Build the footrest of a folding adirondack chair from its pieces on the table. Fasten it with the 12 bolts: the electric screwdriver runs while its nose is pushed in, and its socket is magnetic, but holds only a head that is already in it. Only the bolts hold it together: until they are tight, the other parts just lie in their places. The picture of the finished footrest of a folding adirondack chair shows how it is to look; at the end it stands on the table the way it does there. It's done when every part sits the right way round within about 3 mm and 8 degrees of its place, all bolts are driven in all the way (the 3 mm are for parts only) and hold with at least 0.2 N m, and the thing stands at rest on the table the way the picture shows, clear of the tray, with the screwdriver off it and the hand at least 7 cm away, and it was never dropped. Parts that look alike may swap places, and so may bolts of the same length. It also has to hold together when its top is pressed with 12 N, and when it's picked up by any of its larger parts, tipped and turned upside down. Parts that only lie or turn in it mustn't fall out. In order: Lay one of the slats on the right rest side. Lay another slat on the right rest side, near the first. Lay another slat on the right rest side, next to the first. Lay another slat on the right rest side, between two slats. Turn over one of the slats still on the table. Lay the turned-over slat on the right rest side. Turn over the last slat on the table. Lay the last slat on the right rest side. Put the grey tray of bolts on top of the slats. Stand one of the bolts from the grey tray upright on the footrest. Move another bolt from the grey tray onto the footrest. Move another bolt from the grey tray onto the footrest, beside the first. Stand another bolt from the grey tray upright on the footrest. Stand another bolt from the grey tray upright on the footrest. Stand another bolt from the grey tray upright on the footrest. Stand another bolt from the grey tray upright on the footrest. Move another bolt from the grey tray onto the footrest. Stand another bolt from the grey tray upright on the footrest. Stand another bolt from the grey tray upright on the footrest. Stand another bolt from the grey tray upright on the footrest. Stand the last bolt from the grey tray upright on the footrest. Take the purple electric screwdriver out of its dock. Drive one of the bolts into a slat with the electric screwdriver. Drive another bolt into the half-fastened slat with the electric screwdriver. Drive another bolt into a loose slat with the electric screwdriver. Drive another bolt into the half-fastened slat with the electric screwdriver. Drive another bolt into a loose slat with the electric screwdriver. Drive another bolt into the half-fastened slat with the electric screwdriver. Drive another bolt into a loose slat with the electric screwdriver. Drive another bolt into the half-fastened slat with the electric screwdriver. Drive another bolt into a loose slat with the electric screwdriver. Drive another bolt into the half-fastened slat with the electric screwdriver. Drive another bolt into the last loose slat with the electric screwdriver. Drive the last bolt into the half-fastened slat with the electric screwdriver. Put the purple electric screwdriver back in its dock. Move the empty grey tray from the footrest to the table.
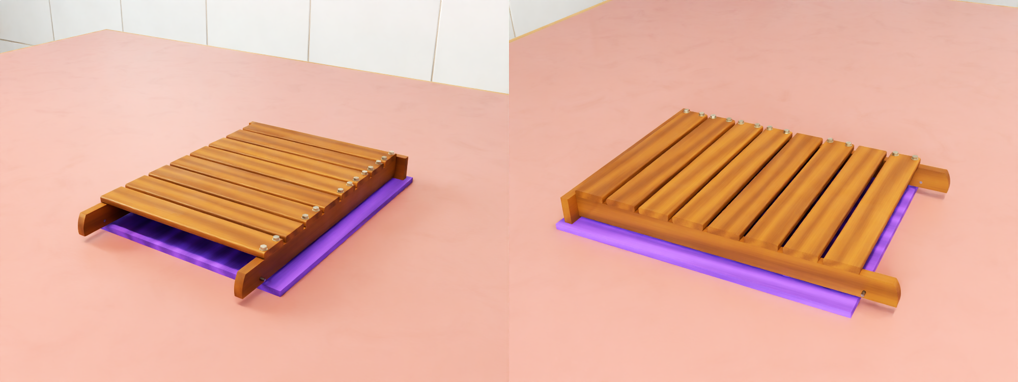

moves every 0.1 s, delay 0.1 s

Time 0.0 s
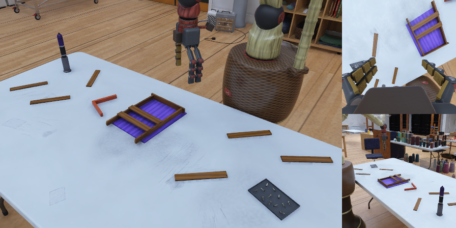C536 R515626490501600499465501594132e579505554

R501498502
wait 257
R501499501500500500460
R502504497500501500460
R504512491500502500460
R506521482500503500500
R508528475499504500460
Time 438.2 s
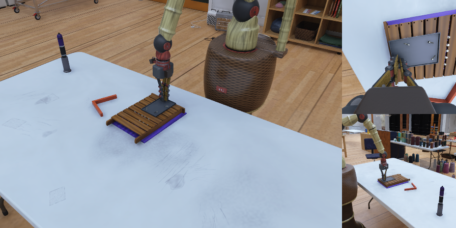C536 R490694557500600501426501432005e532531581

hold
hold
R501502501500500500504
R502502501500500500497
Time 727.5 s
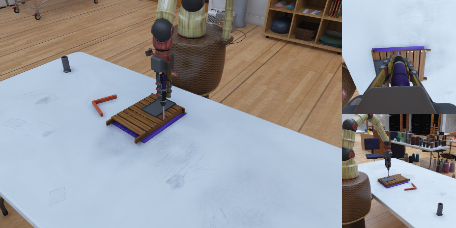C536 R491666519499600498434498425029e512523595

R492493503
R482496505
R470497506
R462497507
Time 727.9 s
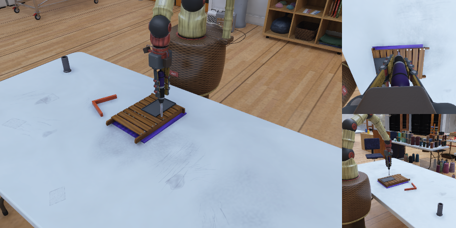C536 R486664521500600498434499425029e509523597

R464497508
R471498507
R481499505
R489500503
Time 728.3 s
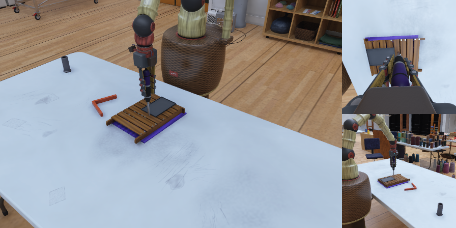C536 R473664523500600498434499425029e504524597

R495500502
hold
hold
hold
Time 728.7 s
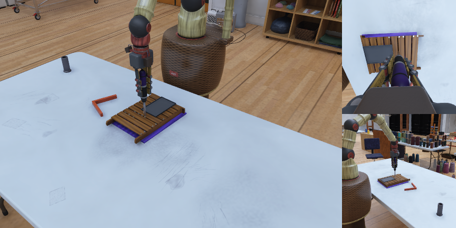C536 R470665523500600498434499425029e502524597

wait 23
R500498501
hold
R500499501
R499500502
R499501502
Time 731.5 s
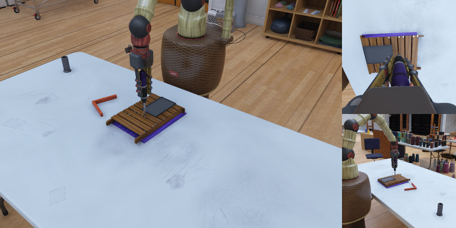C536 R470665523500600499434499425029e502525597

R500501502
R500501502
R501501502
R500502503
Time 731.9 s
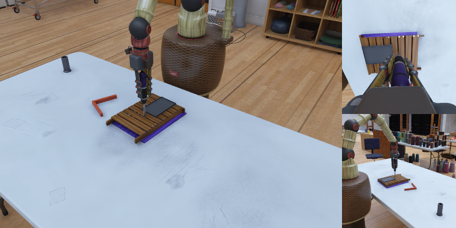C536 R470666523500600498434499425029e502525596

R500504503
R500504503
hold
hold
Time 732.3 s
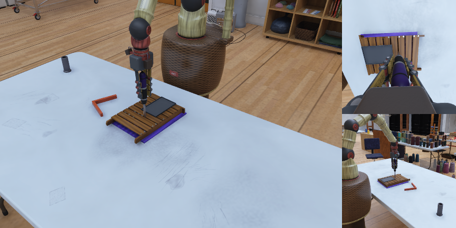C536 R470667524500600498434498425029e501526596

hold
hold
hold
hold
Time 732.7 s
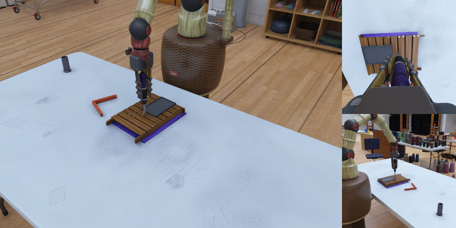C536 R470667524500600498434498425029e501526596

hold
hold
hold
hold
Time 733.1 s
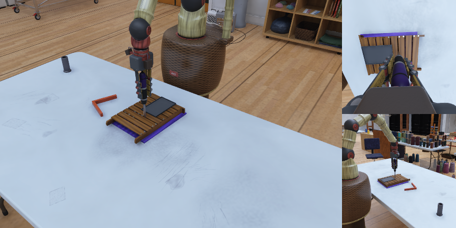C536 R470667524500600498434498425029e501526596

R500497502
R500491502
R500485502
R501478501
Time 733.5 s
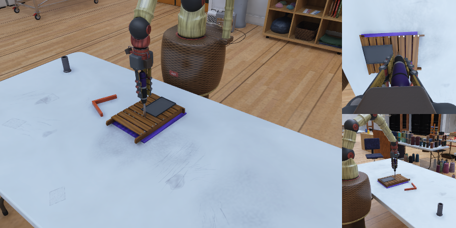C536 R470665524500600498434499425029e502524597

R508479502
R517485502
R530492501
R541496500
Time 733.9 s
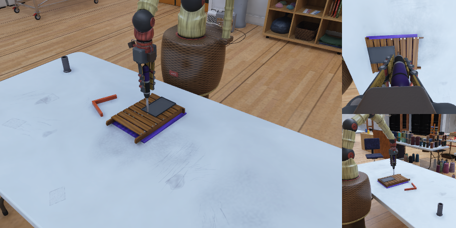C536 R475659524499600498434498425029e505521600

R541498500
R534500500
R524502501
R515503501
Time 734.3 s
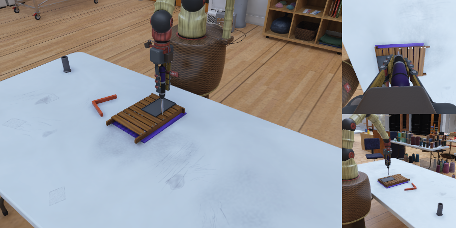C536 R492660523499600498434498425029e514519600

R508504501
R503504501
hold
hold
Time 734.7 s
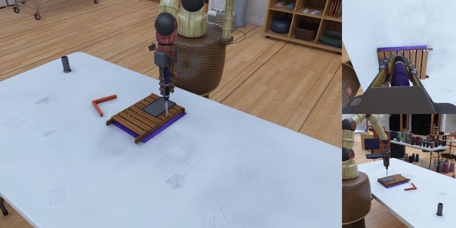C536 R494663523500600499434499425029e514520599

R499497502
hold
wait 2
R500497501
hold
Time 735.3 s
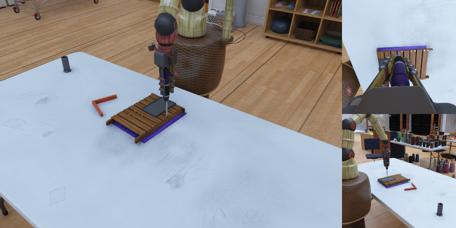C536 R494663523500600498434499425029e514520599

hold
hold
hold
hold
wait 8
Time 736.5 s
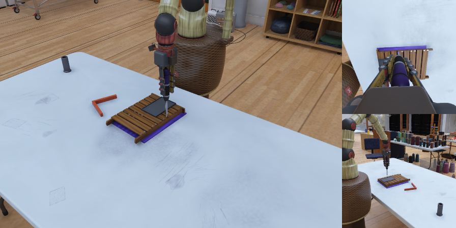C536 R494663523500600498434499425029e514520599

hold
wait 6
R499497502
R499498502
hold
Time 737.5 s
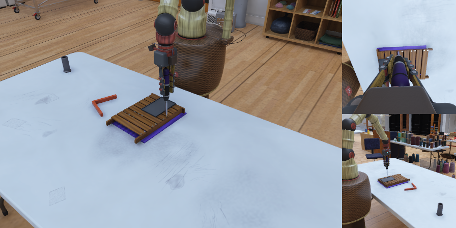C536 R494663523500600498434499425029e514520599

R500500501500499500500
R500500501
R500500502
hold
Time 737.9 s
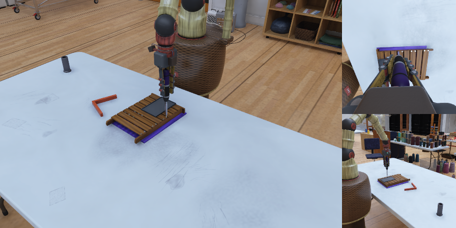C536 R494664523500600499434499425029e514521598

R500498501
R500498501
hold
hold
hold
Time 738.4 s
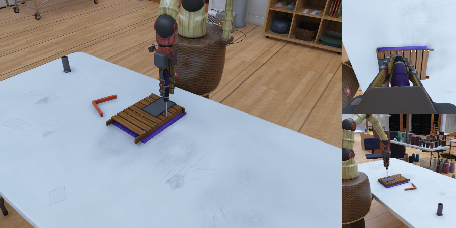C536 R494664523500600499434499425029e514521598

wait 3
R499498501
R499501501
R500503501
R500504501
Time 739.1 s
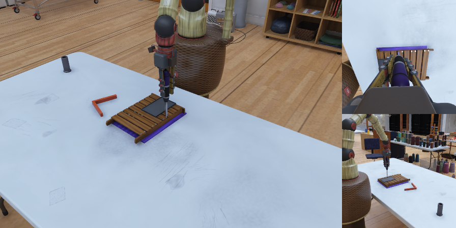C536 R494665523500600499434499425029e514522597

R500504501
R500505502
hold
hold
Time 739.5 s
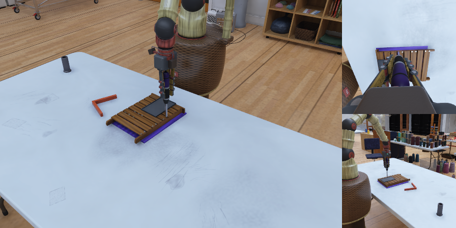C536 R494666523500600499434499425029e513522596

hold
R500503501
hold
R500503502
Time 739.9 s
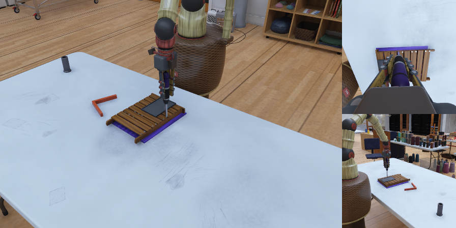C536 R494667523500600499434499425029e513523596

hold
hold
R500503502
hold
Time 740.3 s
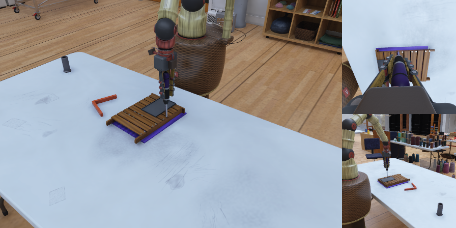C536 R494667523500600499434499424029e513523596

hold
R500503502
hold
R500503502
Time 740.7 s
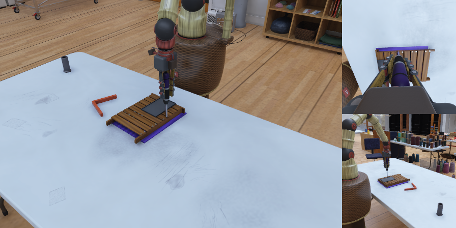C536 R494667523500600499434499424029e513523596

hold
R500503502
hold
R500503502
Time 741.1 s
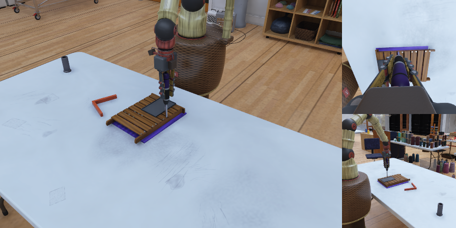C536 R494667523500600499434500424029e513523596

hold
R500503502
R500504502
hold
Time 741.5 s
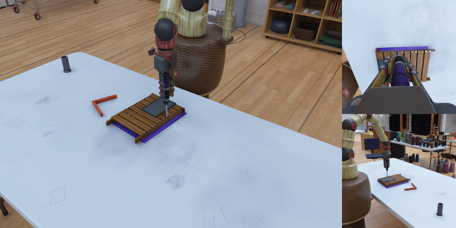C536 R494667523500600499434500424029e513523596

R500503502
hold
R500503502
hold
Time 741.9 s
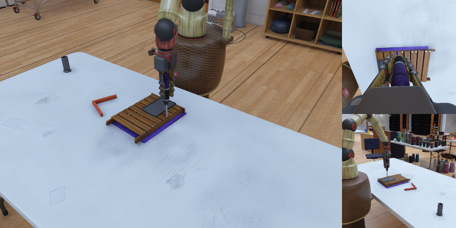C536 R494667523500600500434500424029e513523595

R500503502
hold
R500503502
R500504502
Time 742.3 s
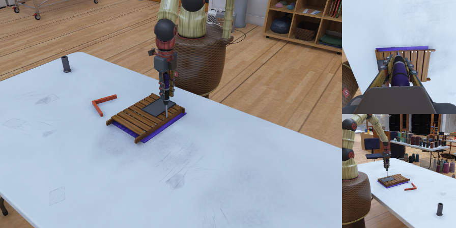C536 R494668523500600499434500424029e513523595

hold
R500503502
hold
R500503502
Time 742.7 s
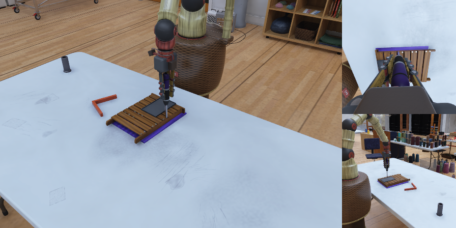C536 R494668523500600500434500424029e513524595

hold
R500503502
hold
hold
